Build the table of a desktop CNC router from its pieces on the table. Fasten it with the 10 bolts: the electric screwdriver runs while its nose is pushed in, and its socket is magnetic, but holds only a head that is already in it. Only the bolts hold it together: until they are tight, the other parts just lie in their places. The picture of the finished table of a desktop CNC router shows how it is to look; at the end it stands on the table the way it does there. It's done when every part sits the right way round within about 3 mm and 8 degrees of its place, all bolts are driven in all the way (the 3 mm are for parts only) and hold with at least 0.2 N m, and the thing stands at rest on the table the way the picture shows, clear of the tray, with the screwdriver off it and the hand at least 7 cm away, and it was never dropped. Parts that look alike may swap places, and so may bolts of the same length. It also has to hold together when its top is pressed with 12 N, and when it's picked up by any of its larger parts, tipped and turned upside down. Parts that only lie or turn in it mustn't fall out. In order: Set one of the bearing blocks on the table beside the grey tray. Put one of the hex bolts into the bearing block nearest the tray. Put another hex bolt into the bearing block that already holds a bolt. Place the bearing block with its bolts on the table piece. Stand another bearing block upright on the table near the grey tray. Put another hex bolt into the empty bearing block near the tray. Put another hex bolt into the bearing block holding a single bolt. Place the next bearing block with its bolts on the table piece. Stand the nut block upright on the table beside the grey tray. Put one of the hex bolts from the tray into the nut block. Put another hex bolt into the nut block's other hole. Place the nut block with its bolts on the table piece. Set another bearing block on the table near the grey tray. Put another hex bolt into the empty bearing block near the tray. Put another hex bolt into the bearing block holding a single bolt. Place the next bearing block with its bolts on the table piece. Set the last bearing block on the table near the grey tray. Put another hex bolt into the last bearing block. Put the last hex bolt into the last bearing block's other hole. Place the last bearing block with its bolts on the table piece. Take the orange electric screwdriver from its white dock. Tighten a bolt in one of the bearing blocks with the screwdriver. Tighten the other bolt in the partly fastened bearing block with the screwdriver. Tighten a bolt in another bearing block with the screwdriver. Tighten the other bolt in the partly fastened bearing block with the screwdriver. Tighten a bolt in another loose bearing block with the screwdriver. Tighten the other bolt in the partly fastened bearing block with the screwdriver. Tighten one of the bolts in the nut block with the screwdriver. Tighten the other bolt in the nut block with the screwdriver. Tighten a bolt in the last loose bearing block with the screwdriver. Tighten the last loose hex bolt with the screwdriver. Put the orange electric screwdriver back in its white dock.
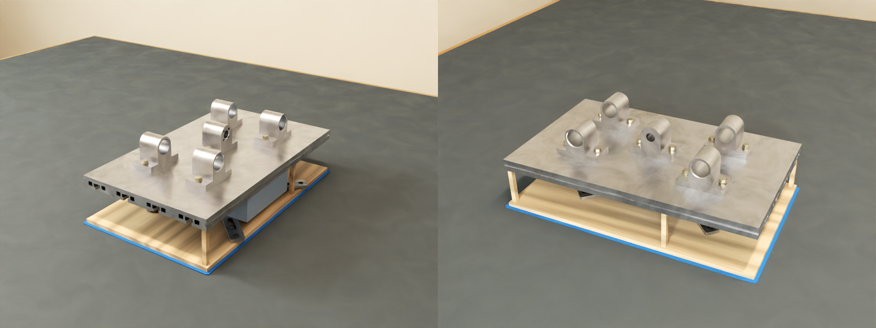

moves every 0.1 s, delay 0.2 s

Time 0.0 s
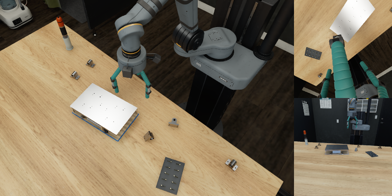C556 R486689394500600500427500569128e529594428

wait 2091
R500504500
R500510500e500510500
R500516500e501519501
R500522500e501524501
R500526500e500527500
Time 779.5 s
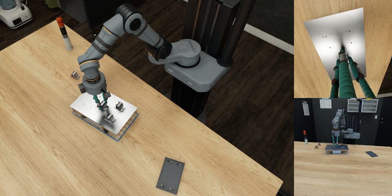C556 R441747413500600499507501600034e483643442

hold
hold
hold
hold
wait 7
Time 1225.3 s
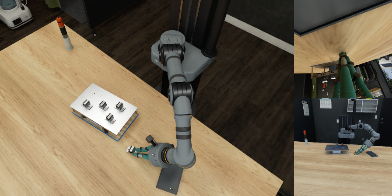C556 R488763353439572533490535407016e532685381

R500499499
R500498500
R501497500
R503492499
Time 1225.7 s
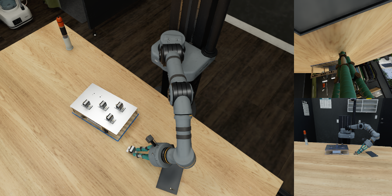C556 R488763352439572533490535407016e532685381

R507487496499500499500
R515487486496498493500
R524491476492497486500
R529495469489496480500
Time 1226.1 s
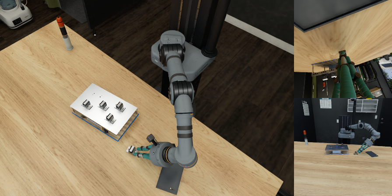C556 R490759351440574532491534406016e533682382

R531497466488496476500
R531498465487496474500
R531500465486495473500
R532500464485495474500
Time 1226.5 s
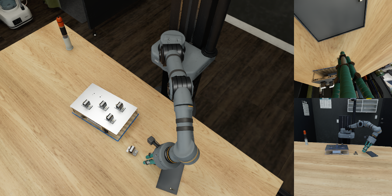C556 R503757337464592516505519402016e528678384

R531499463485495476500
R532500464486495480500
R532501466487495484500
R524506475491496490500
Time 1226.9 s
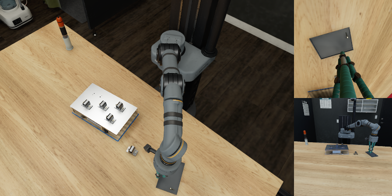C556 R516756322498600494514494401016e521677385

R512511486495498494500
R504512493
R501507497
R501503499
